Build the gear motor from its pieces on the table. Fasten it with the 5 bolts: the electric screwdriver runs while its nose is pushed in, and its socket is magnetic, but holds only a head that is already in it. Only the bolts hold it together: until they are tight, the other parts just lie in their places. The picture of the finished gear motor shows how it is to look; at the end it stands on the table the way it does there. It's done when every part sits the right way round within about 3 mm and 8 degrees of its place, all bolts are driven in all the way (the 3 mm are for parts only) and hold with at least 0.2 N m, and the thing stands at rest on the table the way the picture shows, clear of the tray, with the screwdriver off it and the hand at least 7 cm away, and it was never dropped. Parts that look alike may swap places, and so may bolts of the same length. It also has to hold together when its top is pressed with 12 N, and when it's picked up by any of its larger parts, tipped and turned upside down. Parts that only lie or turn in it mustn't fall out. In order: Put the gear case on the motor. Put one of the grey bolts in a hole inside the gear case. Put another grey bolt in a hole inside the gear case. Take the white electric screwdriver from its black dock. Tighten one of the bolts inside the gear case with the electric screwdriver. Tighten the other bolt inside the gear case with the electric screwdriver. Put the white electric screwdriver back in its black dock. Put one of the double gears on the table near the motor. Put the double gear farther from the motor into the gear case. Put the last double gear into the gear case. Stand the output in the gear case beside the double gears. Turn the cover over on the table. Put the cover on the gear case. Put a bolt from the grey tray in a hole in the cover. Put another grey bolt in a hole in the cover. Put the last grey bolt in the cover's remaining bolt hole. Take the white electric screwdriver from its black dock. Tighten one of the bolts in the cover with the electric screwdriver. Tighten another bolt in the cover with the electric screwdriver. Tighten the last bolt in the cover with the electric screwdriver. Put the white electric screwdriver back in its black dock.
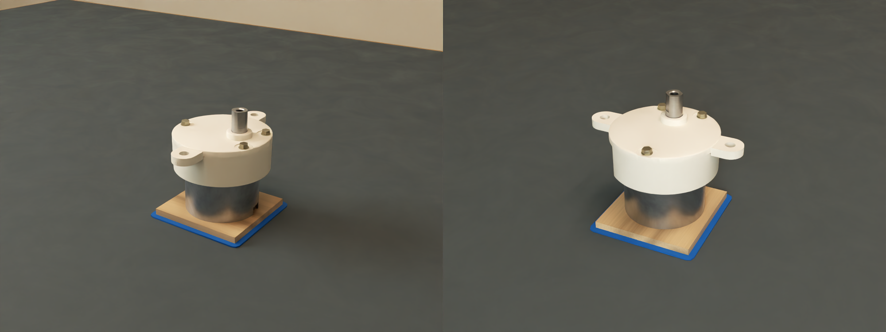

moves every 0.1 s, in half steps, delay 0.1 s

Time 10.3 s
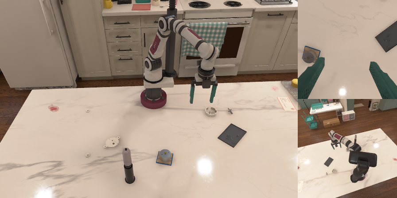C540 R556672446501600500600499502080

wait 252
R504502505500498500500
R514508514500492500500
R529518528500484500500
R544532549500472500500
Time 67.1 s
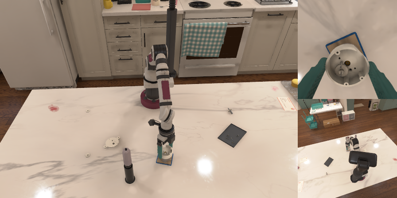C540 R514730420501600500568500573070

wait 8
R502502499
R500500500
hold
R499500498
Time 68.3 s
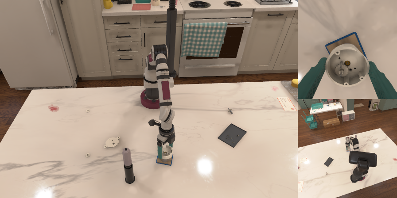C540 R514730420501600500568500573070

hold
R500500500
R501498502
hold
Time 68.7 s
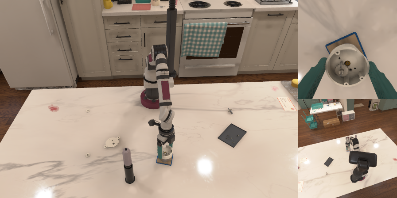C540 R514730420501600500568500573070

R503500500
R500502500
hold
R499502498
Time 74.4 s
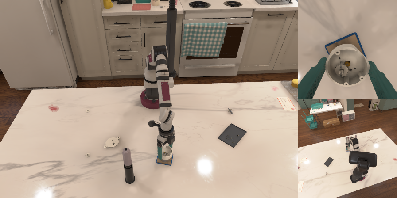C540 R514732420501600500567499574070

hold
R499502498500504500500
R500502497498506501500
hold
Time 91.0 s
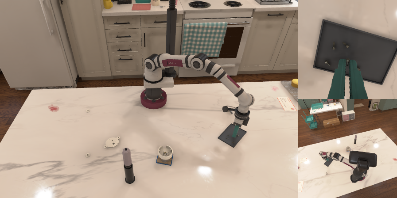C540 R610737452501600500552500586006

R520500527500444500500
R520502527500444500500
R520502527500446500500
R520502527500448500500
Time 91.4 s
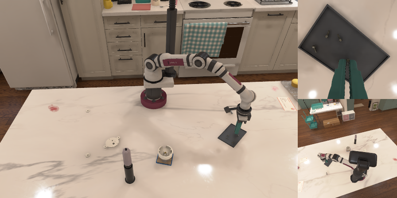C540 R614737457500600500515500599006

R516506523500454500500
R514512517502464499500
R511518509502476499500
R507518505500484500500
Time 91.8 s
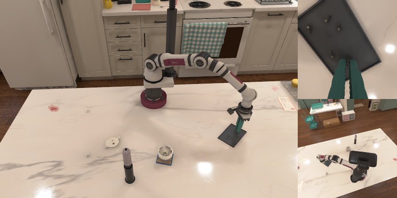C540 R617739462501600500485500599006

R503512503
R501506502
hold
hold
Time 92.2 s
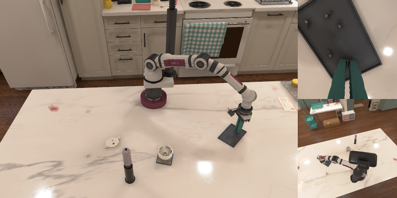C540 R618741462500600500480500598006

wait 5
R500500500500500500514
R500500500500500500508
hold
hold
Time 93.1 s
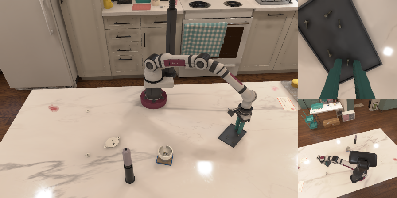C540 R618741462500600500480500598020

R500498500
R499476498
R497454497
R499460498
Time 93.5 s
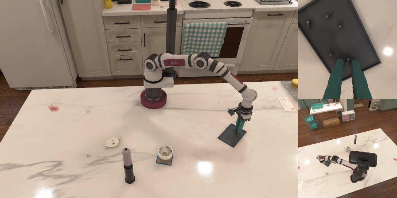C540 R618738462501600500480500598014

hold
R500498500
hold
hold
hold
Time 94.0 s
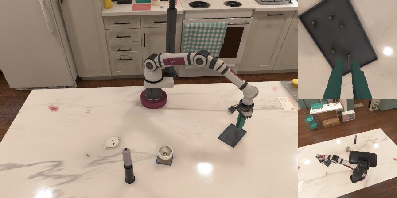C540 R618735462500600500480500598014

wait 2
R500500500502502499500
R500500500504508499500
R500500503510518497500
R500500503519532492500
R499498506524546488500
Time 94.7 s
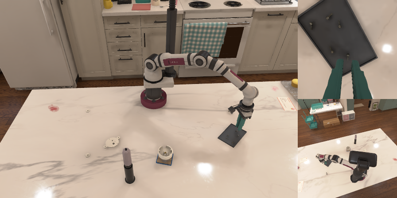C540 R618735462502600503486497599014

R501498507529552488500
R501496507531554490500
R499496506534554490500
R498496504534554490500
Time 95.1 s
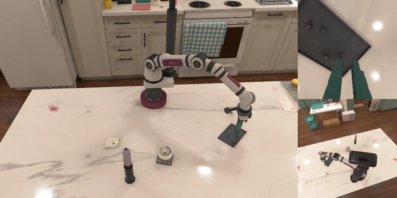C540 R618734463513597520519478596014

R498496504535554492500
R501496504536552493500
R501496504537552495500
R501496502536552496500
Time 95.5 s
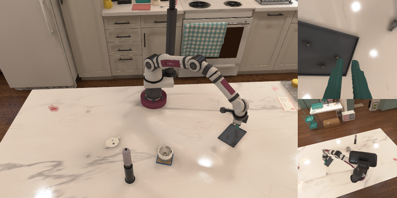C540 R618733464529589534550455574014

R501494502537550498500
R501494502540550498500
R500494500540550498500
R498494501541550499500
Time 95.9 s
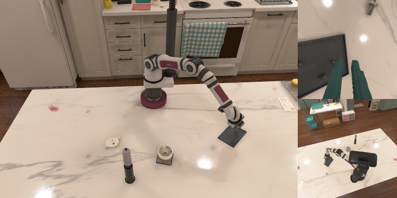C540 R618732464545578543570439537014

R500496500541548499500
R500496500543548501500
R499496498542546504500
R500496497542546504500
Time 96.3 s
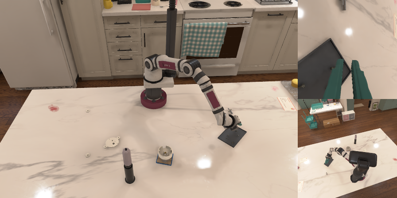C540 R618731464561565546576435492014

R500498497544546503500
R500498497544546503500
R497496497544546503500
R497496497545544504500
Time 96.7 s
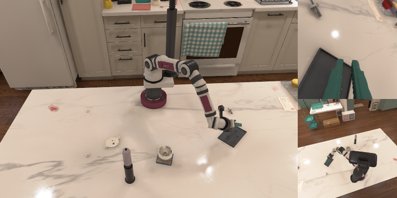C540 R618731464574553542567446449014

R497496497545544504500
R498498494545544504500
R496500493545544504500
R495502494544542503500
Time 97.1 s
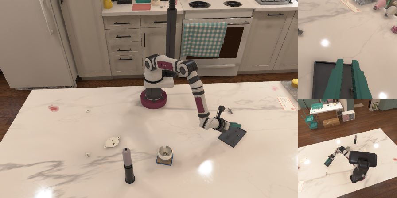C540 R617730463584543532547470417014

R496504495539538504500
R499510496534532503500
R500514497520518502500
R500516500
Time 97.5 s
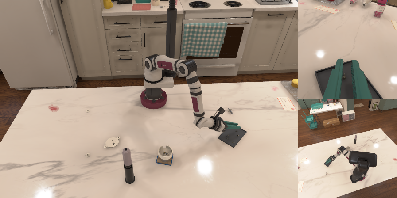C540 R617731462590538519522497403014

R500510500
R500504500500500500500
hold
hold
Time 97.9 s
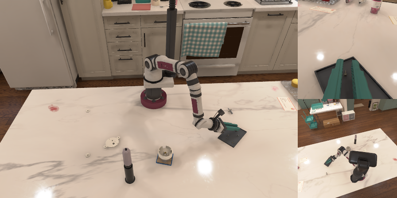C540 R617733461591538518519500402014

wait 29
R500500500500500500497
R500512500
R501526502500498500507
R503532503
R503526500
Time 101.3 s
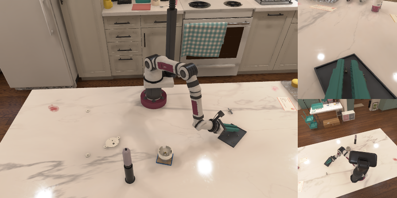C540 R617737462591538519521500402011

R503518500
R503512500
hold
R501504502
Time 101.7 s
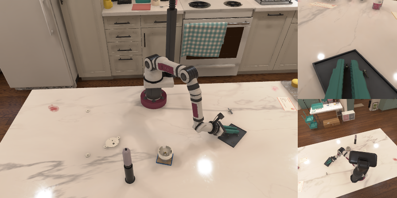C540 R617740462591537519520500402011

R501504502498500501489
hold
R498504501
hold
hold
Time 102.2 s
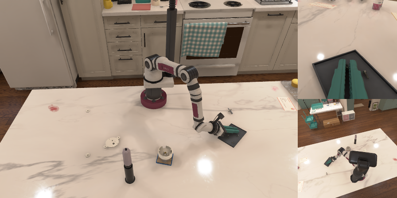C540 R618740462591537519520499402006

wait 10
R498498501
R497488500
R489470493493496501500
R477458488484490500500
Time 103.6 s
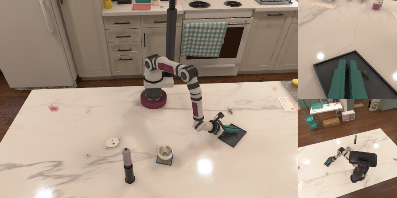C540 R617738462591538519521499402006

R464456485472484497500
R456460482463478497500
R448468478455474496500
R444474476449470498500
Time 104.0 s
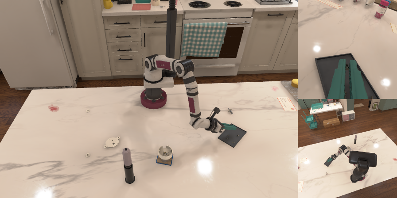C540 R609730458589541521531478408006

R440480477446468498500
R435484479446468498500
R435486479449468498500
R437482477449466498500
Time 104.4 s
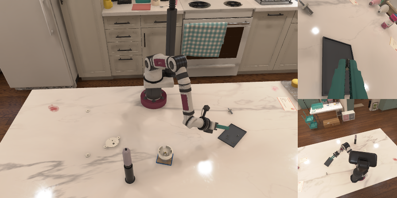C540 R597725454585547522548446430006

R440482477448466500500
R442486478449466501500
R444488476449464501500
R444490476450462503500
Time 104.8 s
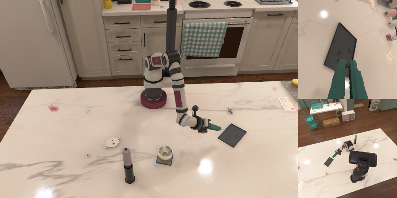C540 R585722449580555523560427466006

R443490475450462503500
R440490472452462501500
R440490472453460503500
R441492473453460506500
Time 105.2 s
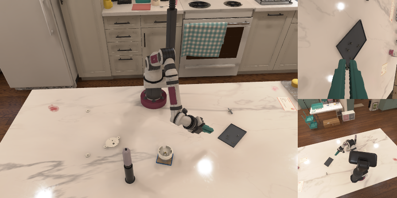C540 R573720444574563523563423509006

R441494473454458507500
R440496475455458506500
R439496473457456507500
R439498473458456509500
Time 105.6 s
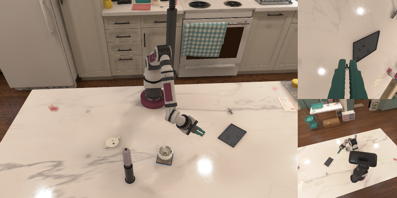C540 R561718439565573521557435550006

R438498476459454511500
R440494477462454511500
R438496476463452512500
R437500474463450512500
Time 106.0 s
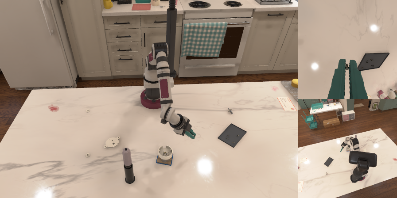C540 R549717434554582518540456581006

R437500474465450514500
R439498473467448514500
R437498472472448516500
R436502473473448517500
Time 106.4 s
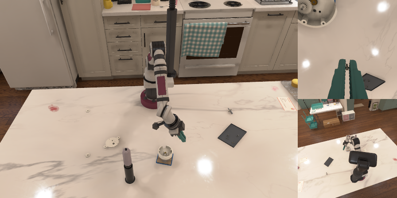C540 R536717429540590515510480597006

R434502474474446516500
R437504474476446518500
R445510478480452517500
R453520482484460516500
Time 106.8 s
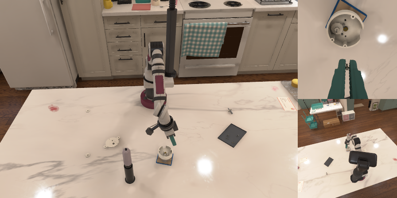C540 R523718423525596511475496597006

R466528487491470511500
R477534491494480508500
R488530495
R495522497
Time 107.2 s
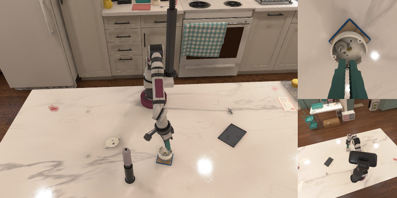C540 R517724421517598509458499591006

R499512498
R500506500
hold
hold
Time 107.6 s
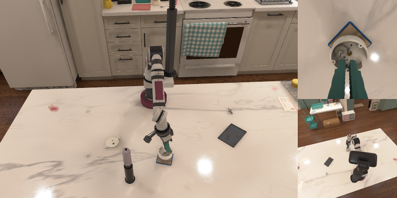C540 R517726421516598508458500591006

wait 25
R500502500
R500508500
R500514500
R500514500
R500512500
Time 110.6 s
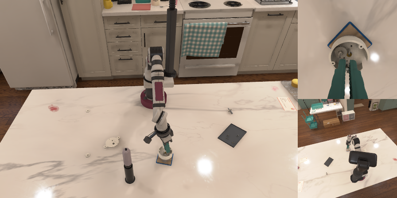C540 R517727421516598508458499591006

R500510500
R500508500
R500508503
R500506503
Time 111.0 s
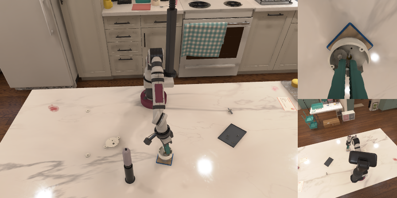C540 R517730421516598508458499591006

R500506500
R500506500
hold
hold
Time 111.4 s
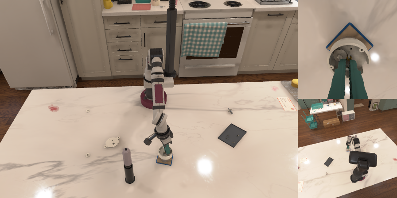C540 R517730421517598508458500591006

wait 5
R500504500
R501500502
R501496502
R503496500
R503498497
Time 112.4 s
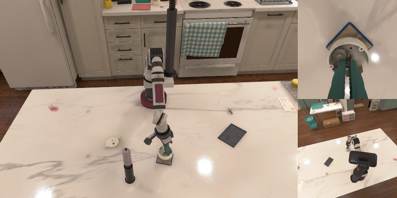C540 R517730421516598508458500591006

hold
R500502500
R498504501
R500504500
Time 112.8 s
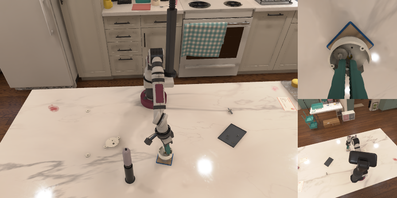C540 R517730421516598508458500591006

R502506499
hold
hold
hold
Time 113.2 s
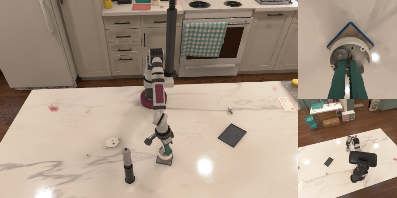C540 R517730421517598508458500591006

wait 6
R500502500
R500498500
R500496500
hold
hold
hold
R500504500
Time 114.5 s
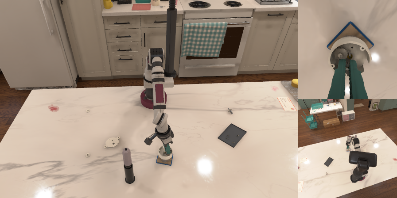C540 R517730421516598508458500591006

R502506499
R502506499
R500506500
hold
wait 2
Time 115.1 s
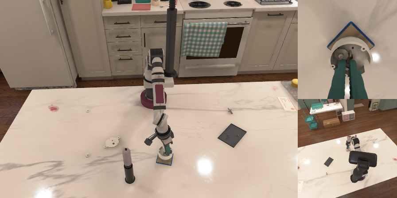C540 R517730421517598508458500591006

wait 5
R500502500
R498498501
hold
R496498501
hold
hold
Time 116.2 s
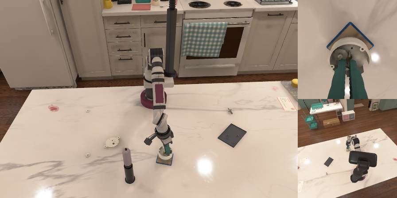C540 R517730421516598508458500591006

R500502500
R498506501
R498506501
R500508500
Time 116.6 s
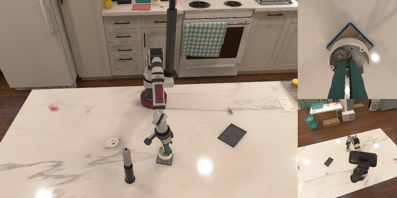C540 R517730421517598508458500591006

hold
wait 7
R500502500
R500492500
R500482500
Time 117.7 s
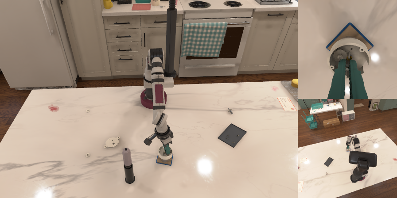C540 R517730421516598508458500591006

R501474502
R501480502
hold
hold
